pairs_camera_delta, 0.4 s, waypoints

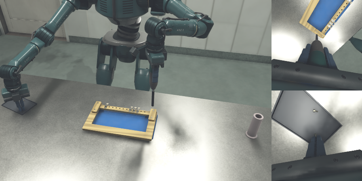R -554 86 1236, 0 79 61, 92 -24 31, 4. L 72 -57 1019, 1 79 61, -18 -60 78, 35. Base. Camera 832, 0 -80 -61

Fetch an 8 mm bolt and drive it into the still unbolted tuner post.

R: position x=-2 y=+0 z=+4 rotation rx=-0.1 ry=+0.0 rz=+0.0 grip=+3 | L: position x=+0 y=-1 z=-1 grip=-35 | base forward=+0 left=+0 turn_left=+0.0
